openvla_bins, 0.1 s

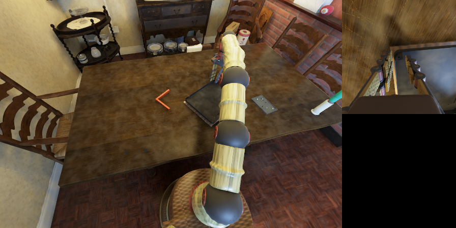R 323 -259 1019, -6 68 73, 63 59 -51, 30. Base. Camera 1514, 0 -57 -82

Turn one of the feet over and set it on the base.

128 127 126 129 128 128 57 128 128 128
